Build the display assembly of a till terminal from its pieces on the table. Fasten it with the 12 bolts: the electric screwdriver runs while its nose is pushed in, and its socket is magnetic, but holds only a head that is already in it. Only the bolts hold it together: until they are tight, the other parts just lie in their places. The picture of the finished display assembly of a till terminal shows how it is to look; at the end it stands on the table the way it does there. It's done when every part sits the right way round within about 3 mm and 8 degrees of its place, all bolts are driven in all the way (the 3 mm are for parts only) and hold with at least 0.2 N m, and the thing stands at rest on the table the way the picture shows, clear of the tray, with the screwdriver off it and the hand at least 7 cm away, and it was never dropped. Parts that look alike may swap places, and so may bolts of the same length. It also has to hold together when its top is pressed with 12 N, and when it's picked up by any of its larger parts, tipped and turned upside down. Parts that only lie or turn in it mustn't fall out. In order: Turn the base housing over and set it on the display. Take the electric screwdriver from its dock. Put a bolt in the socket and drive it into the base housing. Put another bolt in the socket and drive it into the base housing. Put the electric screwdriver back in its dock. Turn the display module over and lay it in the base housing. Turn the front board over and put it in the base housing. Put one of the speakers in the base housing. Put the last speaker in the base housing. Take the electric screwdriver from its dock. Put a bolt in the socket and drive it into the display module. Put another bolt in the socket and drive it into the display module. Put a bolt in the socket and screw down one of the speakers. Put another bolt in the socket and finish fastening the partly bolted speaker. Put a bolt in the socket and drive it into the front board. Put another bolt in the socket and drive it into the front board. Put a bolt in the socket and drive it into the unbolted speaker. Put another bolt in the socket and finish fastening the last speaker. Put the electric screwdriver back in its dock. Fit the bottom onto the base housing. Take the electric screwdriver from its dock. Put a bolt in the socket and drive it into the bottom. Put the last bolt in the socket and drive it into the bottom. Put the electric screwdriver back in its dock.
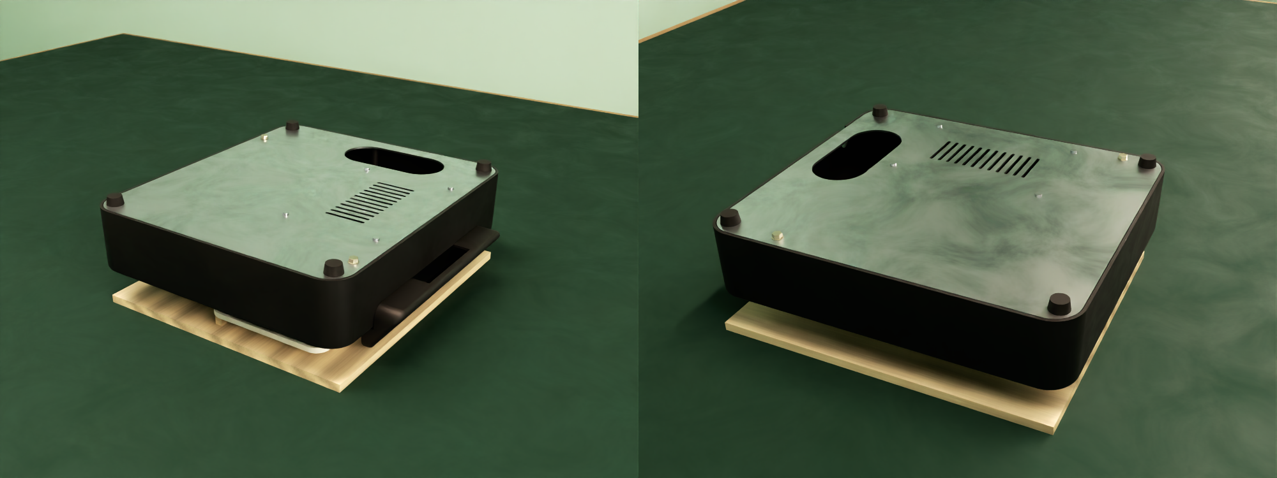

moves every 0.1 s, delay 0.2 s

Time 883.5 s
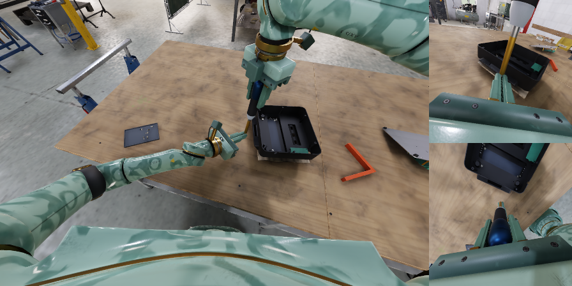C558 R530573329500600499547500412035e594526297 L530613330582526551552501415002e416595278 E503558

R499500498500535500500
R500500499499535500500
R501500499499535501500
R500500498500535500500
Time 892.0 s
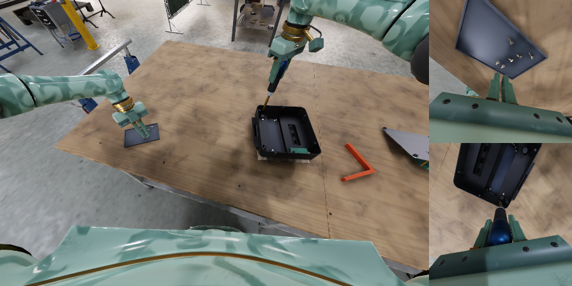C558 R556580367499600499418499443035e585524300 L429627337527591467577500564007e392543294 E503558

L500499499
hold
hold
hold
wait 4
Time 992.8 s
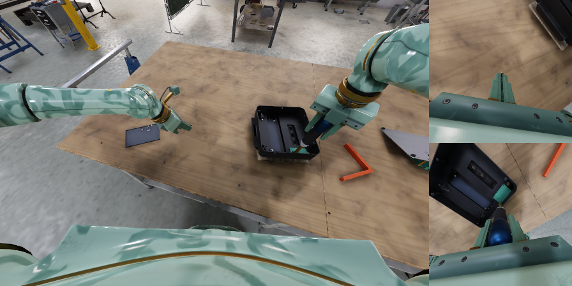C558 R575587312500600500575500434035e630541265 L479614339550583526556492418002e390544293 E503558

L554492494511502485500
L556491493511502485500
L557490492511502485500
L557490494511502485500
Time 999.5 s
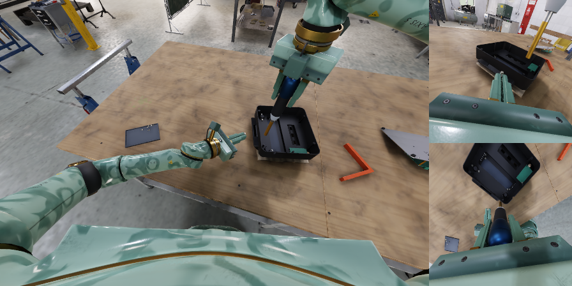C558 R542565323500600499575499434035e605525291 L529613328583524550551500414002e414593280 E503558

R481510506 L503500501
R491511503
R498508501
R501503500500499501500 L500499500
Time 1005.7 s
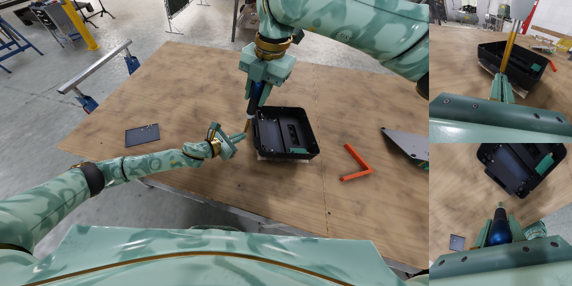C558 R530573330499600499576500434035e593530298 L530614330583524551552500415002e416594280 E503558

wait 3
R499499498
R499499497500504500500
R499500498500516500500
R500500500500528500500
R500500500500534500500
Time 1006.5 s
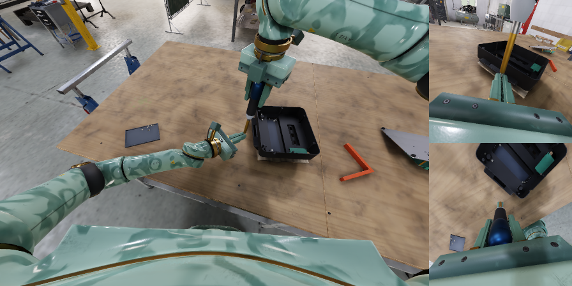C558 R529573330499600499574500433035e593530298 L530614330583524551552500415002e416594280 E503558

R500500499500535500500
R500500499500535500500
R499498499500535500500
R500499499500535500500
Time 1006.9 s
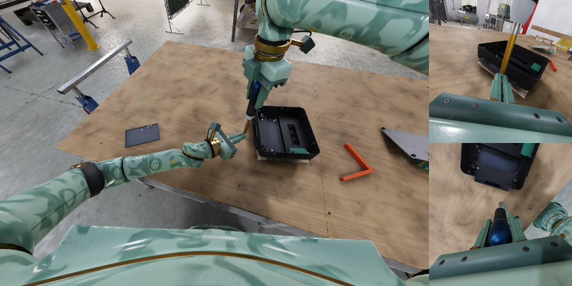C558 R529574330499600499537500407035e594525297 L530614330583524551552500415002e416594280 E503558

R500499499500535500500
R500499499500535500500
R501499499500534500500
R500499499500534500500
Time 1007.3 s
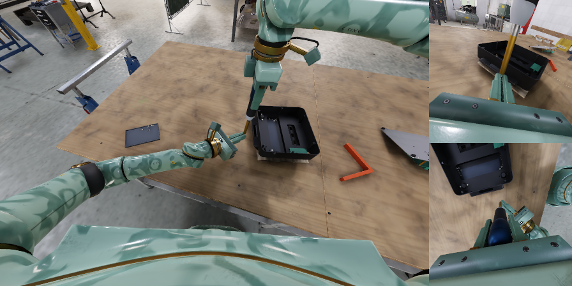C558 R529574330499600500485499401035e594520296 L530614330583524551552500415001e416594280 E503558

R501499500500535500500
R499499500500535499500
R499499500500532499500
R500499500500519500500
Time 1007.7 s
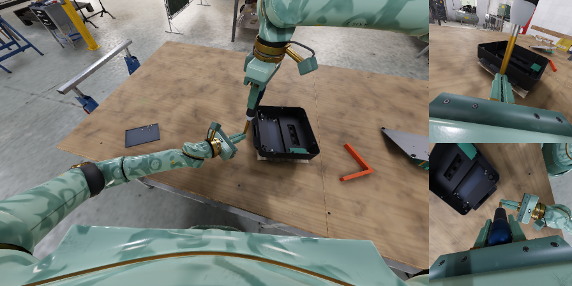C558 R530574330499600500438499421035e593515295 L530614330583524551552500415001e416594280 E503558

hold
hold
hold
hold
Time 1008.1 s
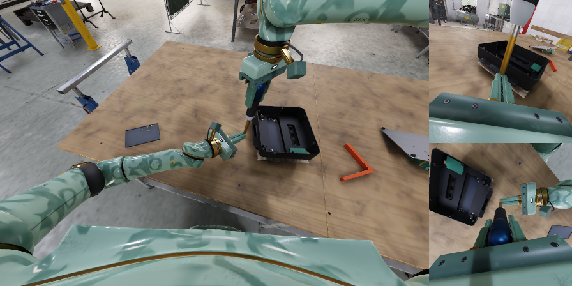C558 R530574331499600500418499443035e592511294 L530614330583525551552500415001e416594280 E503558

hold
hold
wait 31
L500499499500500500515
L500500499500500500509
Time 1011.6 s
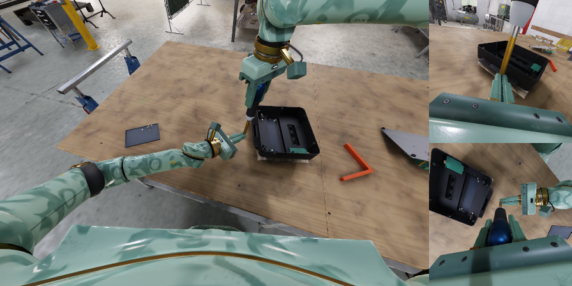C558 R530574331499600499418499443035e592512294 L530614330583524551552500415001e416594280 E503558

hold
hold
hold
R500496499
R500492499
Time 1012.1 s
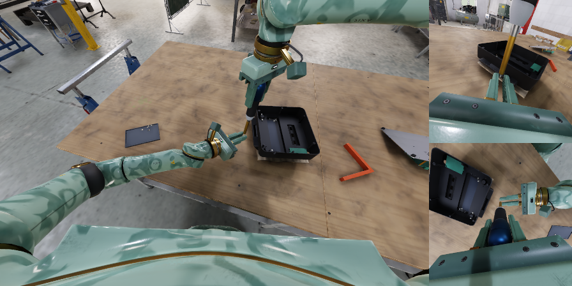C558 R530574331499600500418499443035e592512294 L530615330583524551552500415010e416594280 E503558

R503488499
R509486499 L499499500500500500503
R521486497 L498499500497499499500
R533489494 L495500501492497497495
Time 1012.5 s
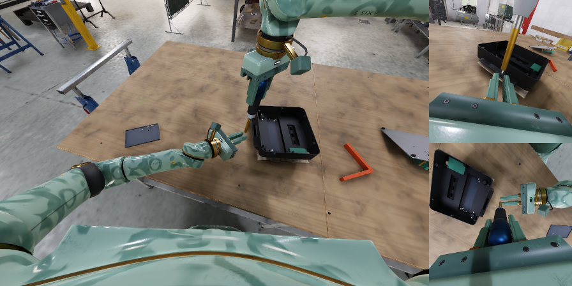C558 R531571331499600500418499443035e593510294 L530614330583524551552500415011e416594280 E503558

R542494491 L490501502484495494500
R547499489 L483502503474492491500
R550502489 L478501503467489489500
R551502490500500499500 L476500503463486488500
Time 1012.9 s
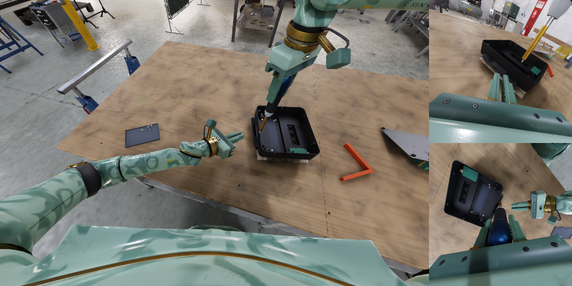C558 R545568328499600500418499443035e603509287 L527615331582528551556482419007e414593280 E503558

R551502491 L475500504462484487500
R550502491 L474501505462483487500e486496494
R549503491 L474501506463482487500
R549505491 L475501505463481487500
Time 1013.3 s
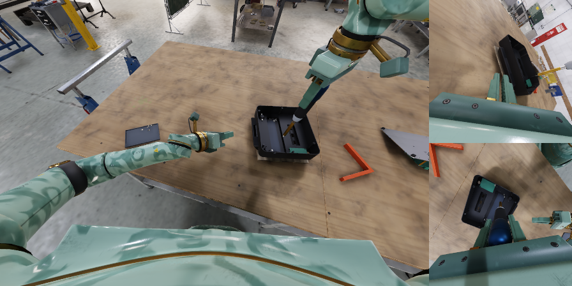C558 R567569324499600500418499443035e618514275 L516615333577541549562435456007e407590279 E503558

R544510492 L474501505464479488500
R534514494 L475500505465478489500
R521515496 L474500505465477489500
R510514498 L472501506466476489500
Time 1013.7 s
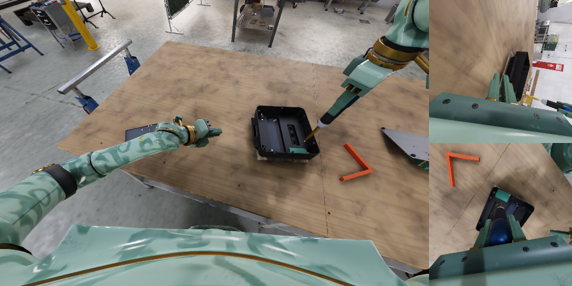C558 R586573321499600500418499443035e628520263 L505616335572553545552416515007e402589277 E503558

R503510499 L472501506466474490500
R500505499 L474501505467473490500
L474501504468472491500
L473501504469470491500
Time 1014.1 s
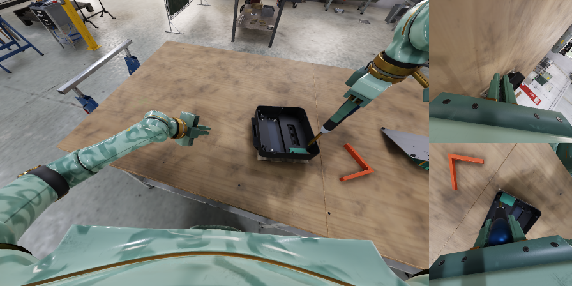C558 R590579320499600500418500443035e631524260 L494616338565564541523432570007e398587275 E503558

L473501505470469492500
L474502504471469493500
L474501504472468493500
L473500504472466493500
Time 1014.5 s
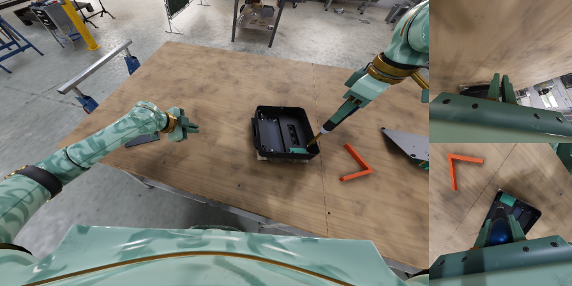C558 R590579320499600500418500443035e631524260 L482617340557574536479470593007e395585275 E503558

L472501504473465494500
L472502504474465495500
L473501505476464496500
L473499506477463497500
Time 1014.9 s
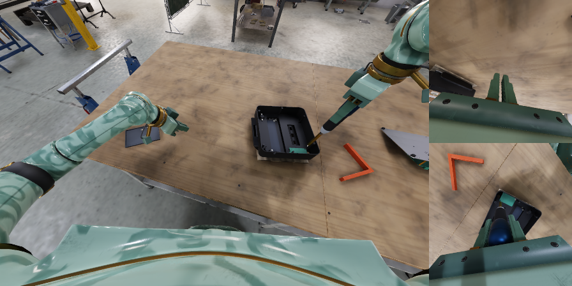C558 R590579320499600500418500443035e631524260 L471618341547583531435510575007e392582276 E503558

L474499506478462497500
L474500505479461497500
L473500503480461498500
L473499503481460499500
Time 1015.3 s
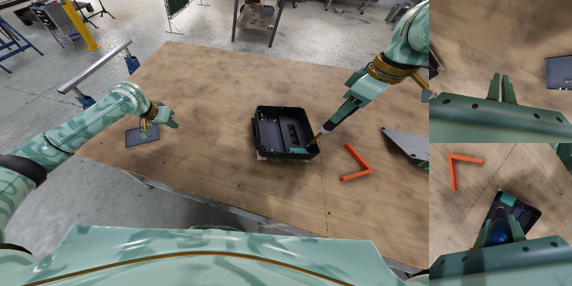C558 R590579320499600500418500443035e631524260 L460618344536590525408531523007e390577278 E503558

L473500503483460500500
L473500504484459501500
L473499505485459502500e500492506
L473499504486458502500
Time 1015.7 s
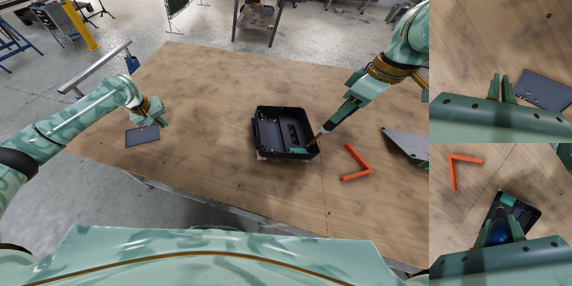C558 R590579320499600500418500443035e631524260 L448618346525595518414530460007e388572280 E503558

L473499503488458503500
L471498504489458504500
L472499504490458505500
L473500504492458505500
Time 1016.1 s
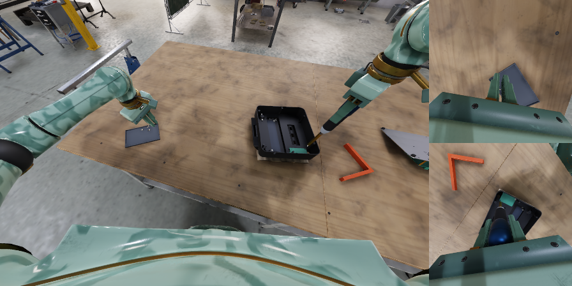C558 R590579320499600500418500443035e631524260 L436618348512599510454515413007e388568283 E503558

L477504503494462505500
L481509501495469505500
L488515500496479503500
L494520500498489502500
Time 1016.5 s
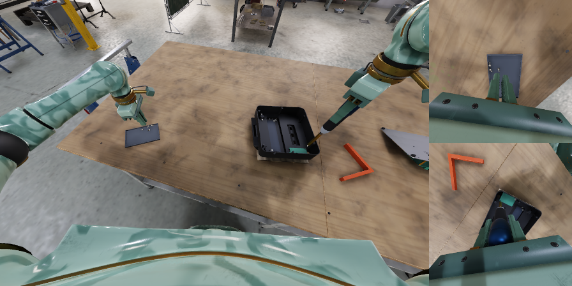C558 R590579320499600500418500443035e631524260 L426619350502600502509502400007e388564285 E503558

L497520500499496501500
L499514500
L500507500501500500500
hold
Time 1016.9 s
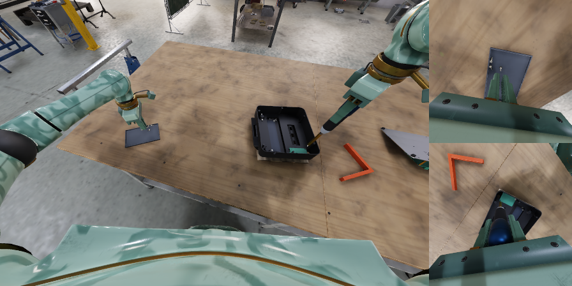C558 R590579320499600500418500443035e631524260 L423627350499600499525499403007e390566286 E503558

hold
hold
L500500500
hold
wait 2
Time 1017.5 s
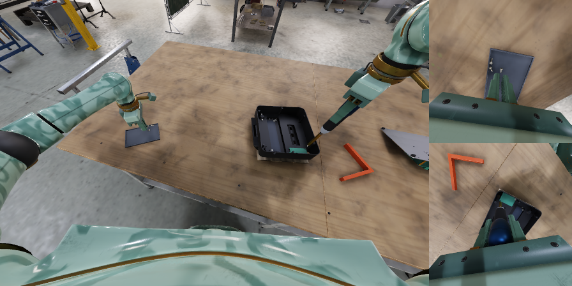C558 R590579320499600500418500443035e631524260 L423628350499600500524500403007e390567286 E503558

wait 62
R500499499
R501501499
R501503498
R501504497
R501504498e501499498
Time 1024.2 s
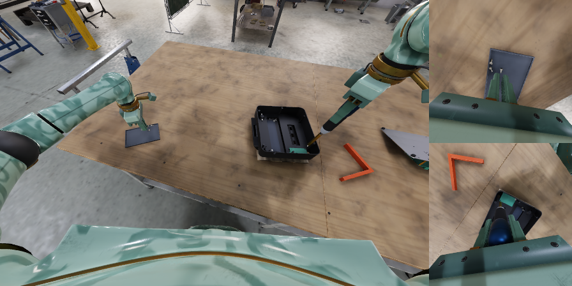C558 R590579320499600500418500443035e631524260 L423628350499600500524500403007e391567286 E503558

R500504499
R500504499
R500506499
R501505499
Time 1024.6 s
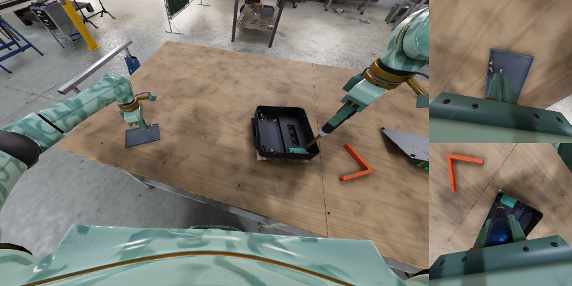C558 R591582320499600500418500443035e631525259 L423629350499600500524500403007e391567286 E503558

R501504499
R500504499 L499499499
R500498499 L500500499
L501500500
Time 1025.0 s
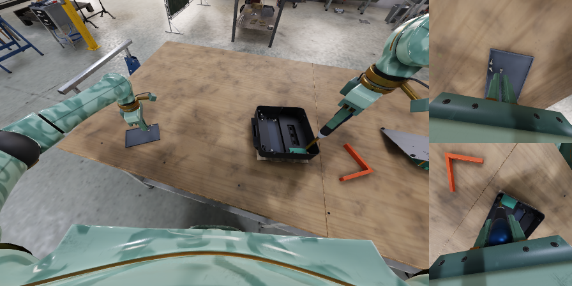C558 R591584320499600500418500443035e632526259 L423629350499600500524500403007e391567286 E503558

hold
hold
hold
hold
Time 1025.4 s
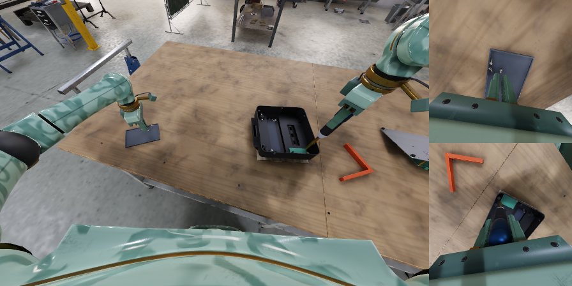C558 R591584319499600500418500443035e631526259 L423629350499600500524500403007e391567286 E503558

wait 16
R499498500
R498497500
hold
R500499499
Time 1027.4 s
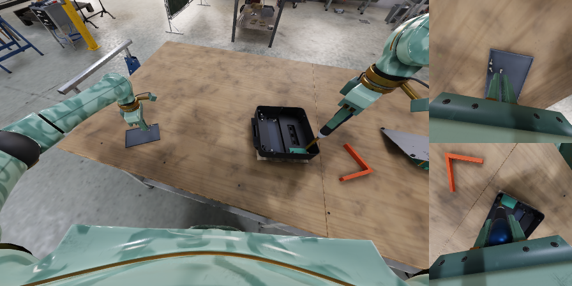C558 R591584320499600500418500443035e631526259 L423629350499600500524500403007e391567286 E503558

R500502499
R500504499
R499504499
R499502499
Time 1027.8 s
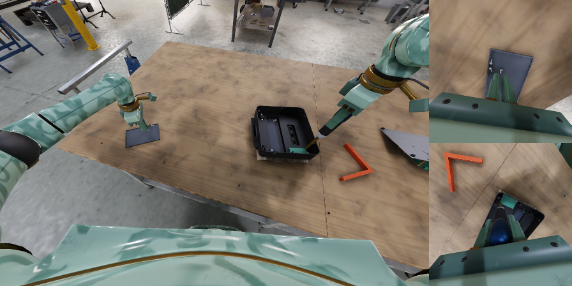C558 R590585320500600500418500443035e631526259 L423629350499600500524500403007e391567286 E503558

R500498499
hold
hold
hold
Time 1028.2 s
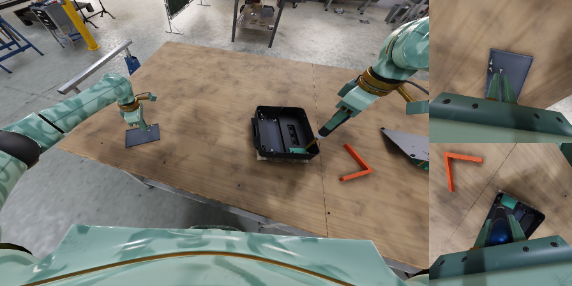C558 R590586319500600500418500443035e631526259 L423629350499600500524500403007e391567286 E503558

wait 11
R500499499
R499501499
R499504499
R500506499
hold
hold
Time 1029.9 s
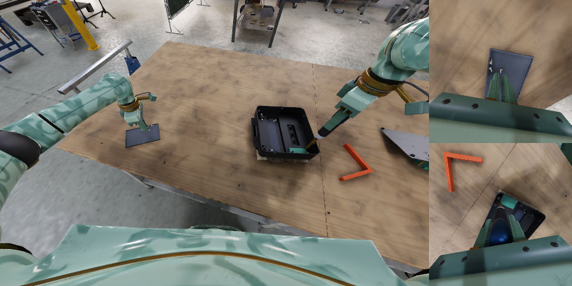C558 R590586320500600501418500443035e632527260 L423629350499600500524500403007e391567286 E503558

R500504499
hold
R500504499
R500505499
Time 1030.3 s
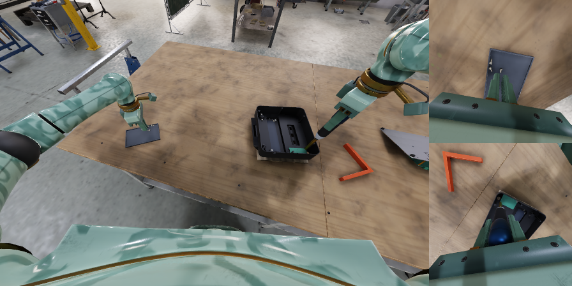C558 R590587320500600501418500443035e632527260 L423629350499600500524500403007e391567286 E503558

hold
hold
hold
R500505499
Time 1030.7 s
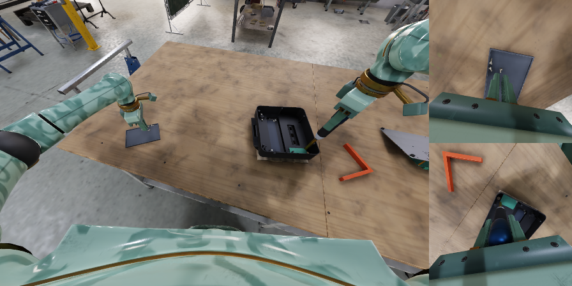C558 R590587320500600501418500443035e632527260 L423629350499600500524500403007e391567286 E503558

hold
hold
hold
hold
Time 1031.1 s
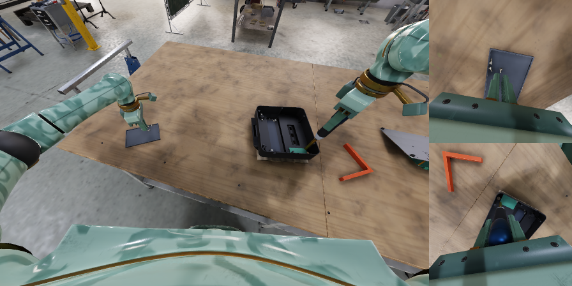C558 R590587320500600501418500443035e632527260 L423629350499600500524500403007e391567286 E503558

hold
hold
hold
Re502520500
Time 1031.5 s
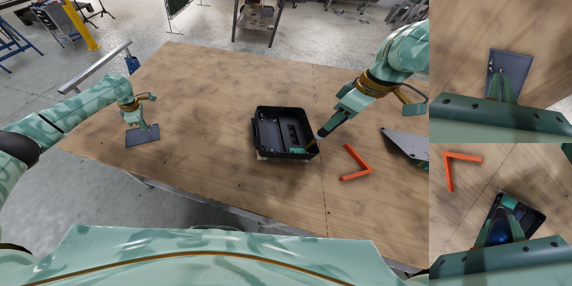C558 R590587320500600501418500443035e632527260 L423629350499600500524500403007e391567286 E503558

R500505499
hold
R501504499
hold
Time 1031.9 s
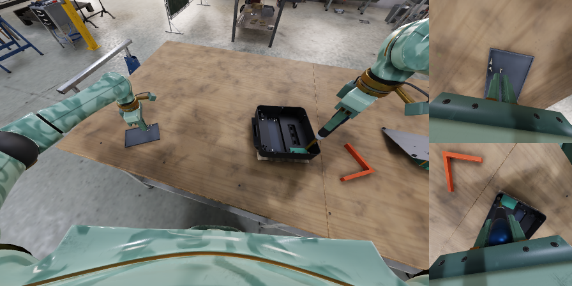C558 R590586319500600500418500443035e632531259 L423628350499600500524500403007e390567286 E503558

R500504499
R500505499
hold
hold
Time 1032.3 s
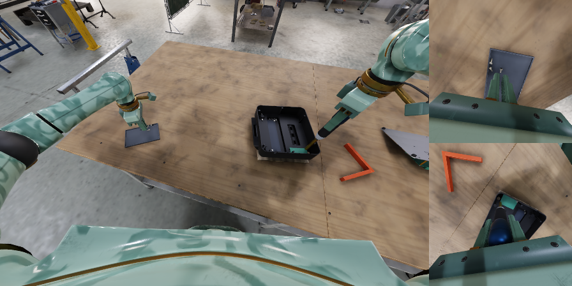C558 R590586319500600501418500443035e632531259 L423628350499600500524500403007e390567286 E503558

R500505499
hold
hold
hold
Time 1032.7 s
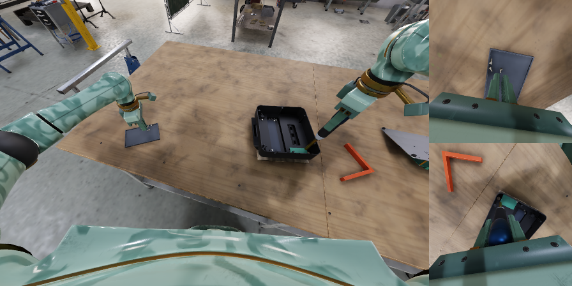C558 R590587319500600501418500443035e632531259 L423628350499600500524500403007e391567286 E503558

hold
R500505499
hold
hold
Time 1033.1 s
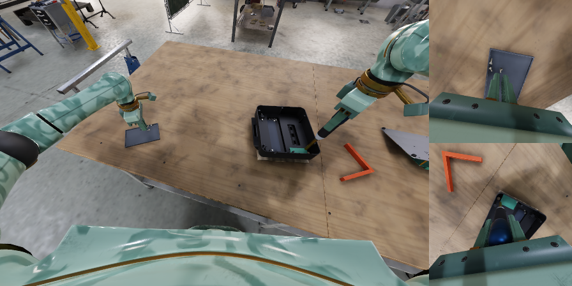C558 R590587319500600501418500443035e632531259 L423628350499600500524500403007e391567286 E503558

hold
hold
hold
hold
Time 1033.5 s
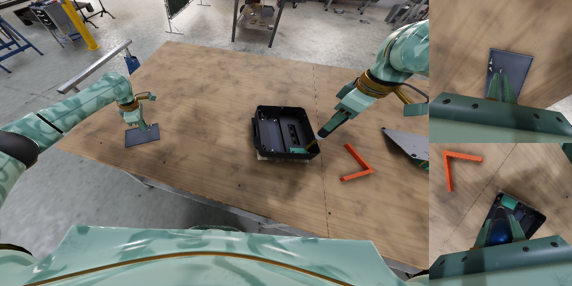C558 R590587319500600501418500442035e632531260 L423628350499600500524500403007e391567286 E503558

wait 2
L500501500
L500503500
L501505500
L501505501
